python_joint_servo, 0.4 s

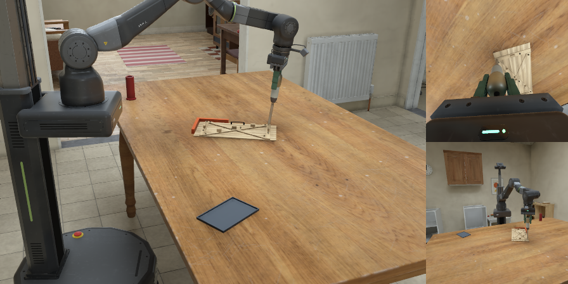R joints -18 72 31 4 82 38, 751 177 939, -10 3 -99, -35 -94 0, 34. Torso joints 538. Base. Camera 452 -1508 1420, 3 92 -39, 100 -3 0
arm.servo_j([-0.321, 1.259, 0.546, 0.067, 1.439, 0.668])
arm.gripper.move(0.034)
torso.move(0.538)
base.move(0.000, 0.000, 0.000)

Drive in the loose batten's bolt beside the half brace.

arm.servo_j([-0.338, 1.213, 0.659, 0.035, 1.328, 0.687])
arm.gripper.move(0.001)
